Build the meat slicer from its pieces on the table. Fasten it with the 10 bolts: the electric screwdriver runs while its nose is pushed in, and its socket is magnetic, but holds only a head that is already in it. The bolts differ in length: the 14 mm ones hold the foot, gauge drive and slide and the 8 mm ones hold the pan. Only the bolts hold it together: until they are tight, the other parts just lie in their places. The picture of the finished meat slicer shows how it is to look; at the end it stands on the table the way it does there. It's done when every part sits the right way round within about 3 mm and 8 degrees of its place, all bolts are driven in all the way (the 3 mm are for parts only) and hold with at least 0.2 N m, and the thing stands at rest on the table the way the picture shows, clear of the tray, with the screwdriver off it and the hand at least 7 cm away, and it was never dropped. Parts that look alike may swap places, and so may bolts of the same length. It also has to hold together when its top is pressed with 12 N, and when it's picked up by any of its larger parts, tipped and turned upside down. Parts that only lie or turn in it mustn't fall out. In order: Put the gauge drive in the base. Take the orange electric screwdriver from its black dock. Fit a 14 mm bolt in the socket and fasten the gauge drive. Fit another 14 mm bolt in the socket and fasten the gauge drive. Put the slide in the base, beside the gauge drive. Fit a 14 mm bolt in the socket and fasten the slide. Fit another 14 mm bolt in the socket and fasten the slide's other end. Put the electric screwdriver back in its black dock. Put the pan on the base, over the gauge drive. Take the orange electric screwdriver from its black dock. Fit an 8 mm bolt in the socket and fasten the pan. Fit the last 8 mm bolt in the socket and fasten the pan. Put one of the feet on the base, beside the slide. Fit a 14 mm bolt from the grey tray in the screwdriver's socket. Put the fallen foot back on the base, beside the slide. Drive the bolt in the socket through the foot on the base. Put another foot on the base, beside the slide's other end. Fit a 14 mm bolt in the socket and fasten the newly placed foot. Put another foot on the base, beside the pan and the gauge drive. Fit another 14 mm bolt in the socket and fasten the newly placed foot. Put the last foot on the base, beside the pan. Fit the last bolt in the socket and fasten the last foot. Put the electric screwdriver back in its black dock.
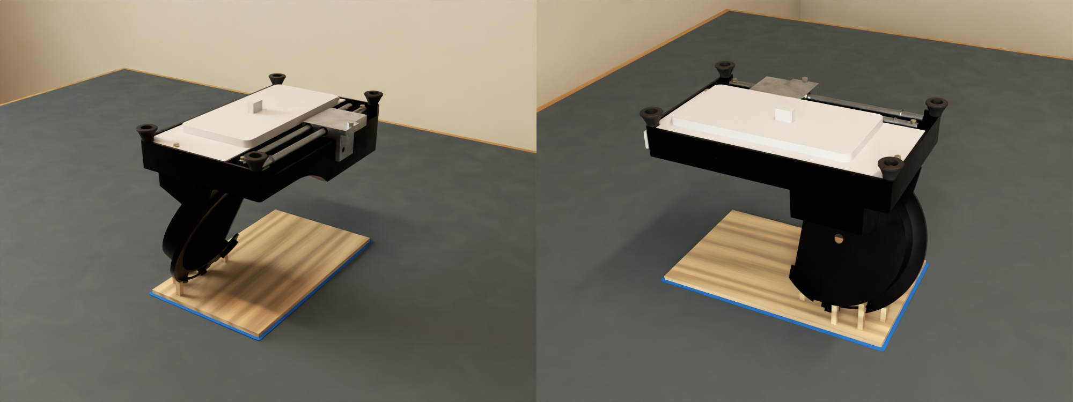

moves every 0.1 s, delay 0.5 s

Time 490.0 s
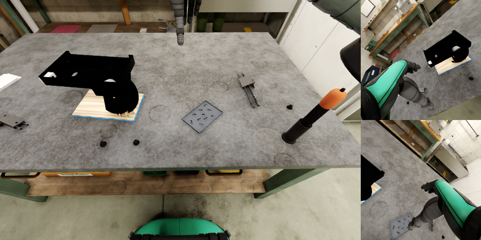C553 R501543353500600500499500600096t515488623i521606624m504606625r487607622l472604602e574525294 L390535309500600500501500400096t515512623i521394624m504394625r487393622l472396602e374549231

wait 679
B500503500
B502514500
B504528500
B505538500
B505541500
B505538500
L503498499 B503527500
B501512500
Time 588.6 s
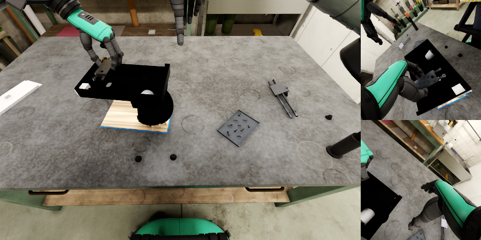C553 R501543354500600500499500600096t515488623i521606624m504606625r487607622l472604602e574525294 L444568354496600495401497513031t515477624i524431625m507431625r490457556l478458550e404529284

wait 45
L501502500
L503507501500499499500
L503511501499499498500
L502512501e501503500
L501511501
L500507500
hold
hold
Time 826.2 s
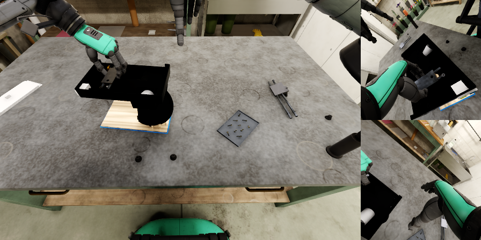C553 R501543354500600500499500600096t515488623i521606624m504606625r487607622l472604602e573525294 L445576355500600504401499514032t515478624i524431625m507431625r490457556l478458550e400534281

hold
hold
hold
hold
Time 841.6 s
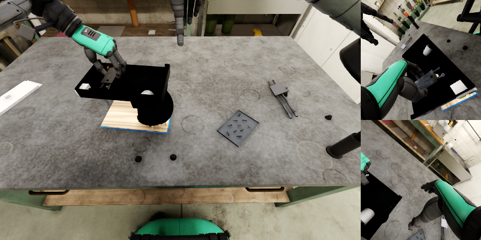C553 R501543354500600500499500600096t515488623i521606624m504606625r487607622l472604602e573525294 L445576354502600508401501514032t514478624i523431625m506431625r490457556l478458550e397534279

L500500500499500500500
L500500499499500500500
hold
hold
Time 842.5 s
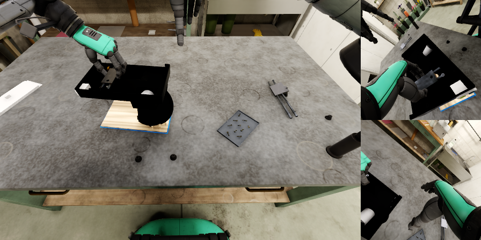C553 R501543354500600500499500600096t515488623i521606624m504606625r487607622l472604602e573525294 L445577354501600504401501513032t514478624i523431625m506431625r490457556l478458550e399534280

hold
hold
hold
hold
hold
hold
hold
hold
hold
Lt503482496
hold
hold
hold
hold
hold
Li500508498
hold
hold
Li499508498
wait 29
Lt503482496
hold
hold
hold
hold
hold
hold
hold
hold
L500501499t502484497i499507498m500508498
Lt501493499i500503499m500503499
Lt500501500i500499500m500499500
Lt500501500i500499500m500499500
Lt500501500i500498500m500498500
Lt500502500i500498500m500498500
Lt500504500i500495500m500495500
Lt501505500i500493500m500494500r500501502l500501501
Lt501502500r500502506l501502505
Li500498500r500502504l501503505
Lr500502506l501501506
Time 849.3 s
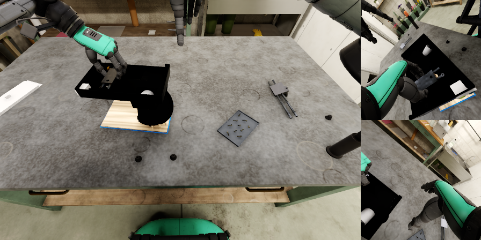C553 R501543354500600500499500600096t515488623i521606624m504606625r487607622l472604602e573525294 L445577354501600504401501514036t514480624i524429625m506429625r490457556l478458550e399535280

L500497499r500501505
L500493499r500501505l500500503e499494500
L500485499r500500502l500500502
L500476499r500500501
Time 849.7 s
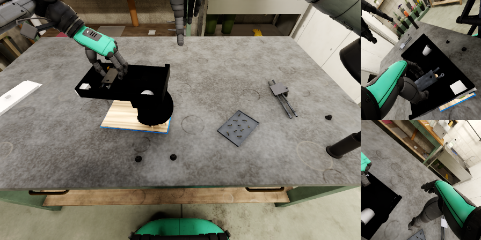C553 R501543354500600500499500600096t515488623i521606624m504606625r487607622l472604602e573525294 L445577354501600504401501514046t515484624i524423625m506423625r490458558l478459552e399535280

L500475499
L501480500
L501488500
hold
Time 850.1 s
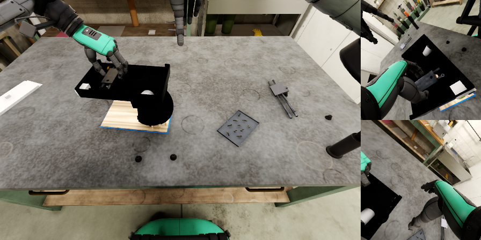C553 R501543354500600500499500600096t515488623i521606624m504606625r487607622l472604602e574525294 L445576354501600504401501514046t515484624i524423625m506423625r490460565l479461558e399533280

hold
hold
hold
hold
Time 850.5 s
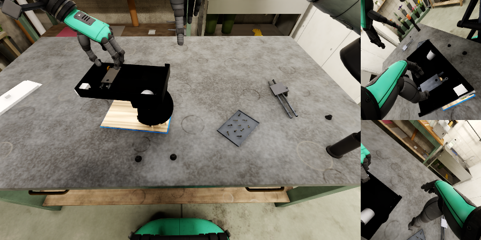C553 R501543354500600500499500600096t515488623i521606624m504606625r487607622l472604602e573525294 L445566354502600504401501513046t515484624i524423625m506423625r490460566l479461559e399530280

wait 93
R497501498499500503500
R493503496497500507500
R490505495496499510500e505505499
R487505492494499514500
R483505489492500519500e509509498
R479504486490501523500e511510497
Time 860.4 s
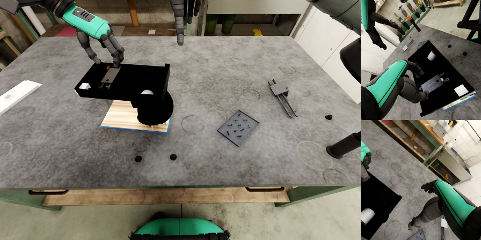C553 R501543353499600500499500600096t515488623i521606624m504606625r487607622l472604602e574525294 L445565354501600504401501514046t515484624i524423625m506423625r490460566l479461559e399530280

R477500483487502526500e513512496
R477496480483503530500e514515495
R477490478480504534500e516517494
R478481477477506537500e517518492
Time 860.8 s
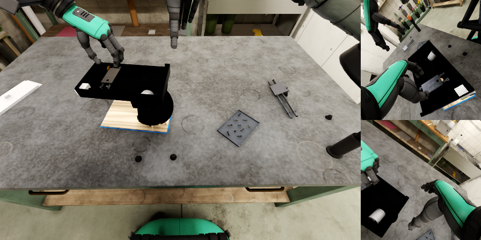C553 R495545350482598492498508600096t515488623i521606624m504606625r487607622l472604602e576529294 L445565354502600504401501513046t515484624i524423625m506423625r490460566l479461559e399530280

R483473477472507539500e518520491
R489464479468508541500e519520489
R497458484463510542500e520521487
R507452490458510543500e521520485
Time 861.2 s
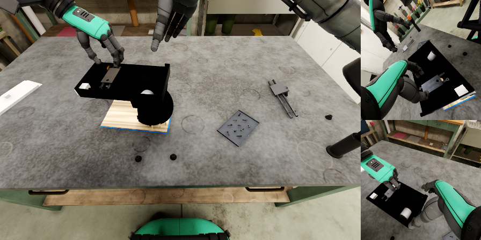C553 R485545343449583477495524597096t515488623i521606624m504606625r487607622l472604602e580533292 L445565354502600504401501514046t515484624i524423625m506423625r490460566l479461559e399530280

R519450498454510544500e522521483
R531450508451510544500e522520480
R542455517448509544500e521519478
R551465525445508545500
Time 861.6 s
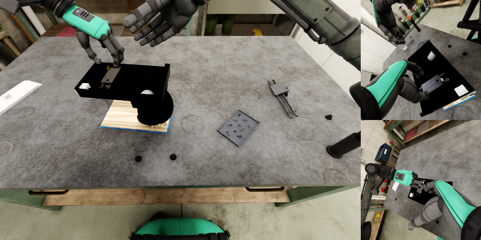C553 R476532333412529462482554582096t515488623i521606624m504606625r487607622l472604602e588541288 L445565354502600504401501513046t515484624i524423625m506423625r490460566l479461559e399530280

R558479532443507545500e521517476
R563491536443506544500
R564502535444505543500
R562509531448505542500
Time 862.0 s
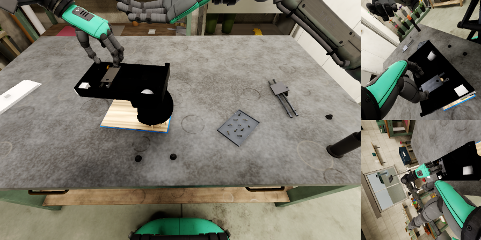C553 R483507333415450485449575543096t515488623i521606624m504606625r487607622l472604602e597548281 L445565354502600504401501514046t515484624i524423625m506423625r490460566l479461559e399529280

R558512525453505539500e515502479
R552512518458504537500
R546514512461504534500
R540516506463503532500
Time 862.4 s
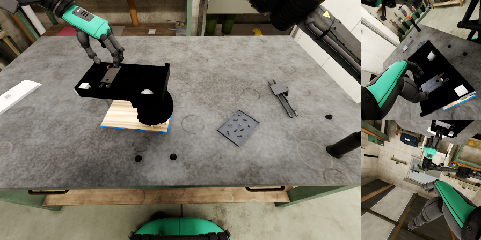C553 R509496348463422551409542498096t515488623i521606624m504606625r487607622l472604602e606554271 L445565354502600504401501513046t515484624i524423625m506423625r490460566l479461559e399530280

R533518499464503531500e511492485
R526521494465503529500
R520523489466502526500e509492487
R517526485465503524500
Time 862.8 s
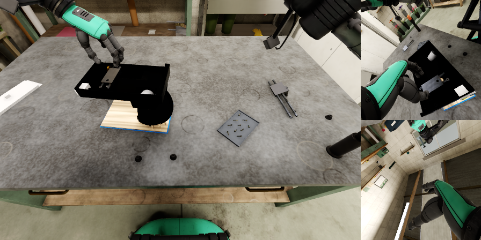C553 R535502361502467594402480495096t515488623i521606624m504606625r487607622l472604602e613555262 L445565354502600504401501513046t515484624i524423625m506423625r490460566l479461559e399530280

R517530481464506521500e508491488
R519534478464509517500
R519536476465510512500e505493491
R519533476468510508500
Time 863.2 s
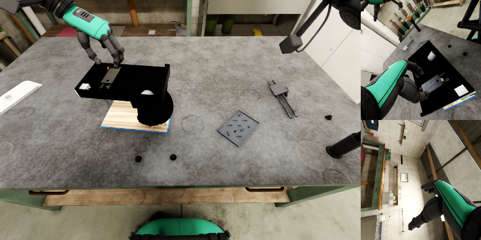C553 R550513362509524597422442521096t515488623i521606624m504606625r487607622l472604602e618551255 L445565354502600504401501514046t515484624i524423625m506423625r490460566l479461559e399530280

R519530476471510505500e503496495
R518525476475509503500
R515521476477508502500e502497497
R513516476480508501500
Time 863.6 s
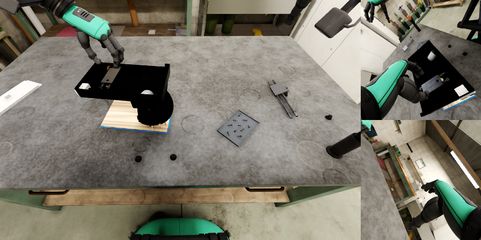C553 R558528353500571571445441559096t515488623i521606624m504606625r487607622l472604602e622547249 L445565354502600504401501514046t515484624i524423625m506423625r490460566l479461559e399530280

R511513478483506501500e501499499
R509510481486505500500
R507508485488504500500
R505504488492503500500
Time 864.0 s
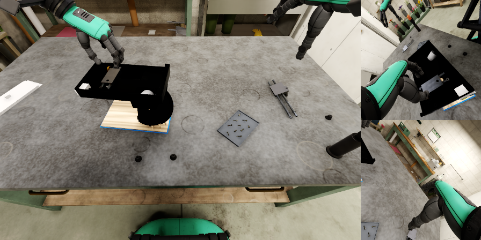C553 R566544339500595531462472588096t515488623i521606624m504606625r487607622l472604602e624544245 L445565354501600504401501514046t515484624i524423625m506423625r490460566l479461559e399530280

R503503492494502500500
R502501495
hold
R500500500
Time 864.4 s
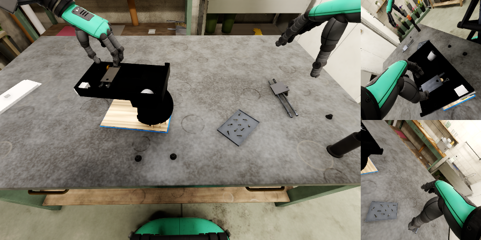C553 R570548330500600509470491595096t515488623i521606624m504606625r487607622l472604602e625542244 L445565354501600504401501514046t515484624i524423625m506423625r490460566l479461559e399529280

hold
hold
hold
hold
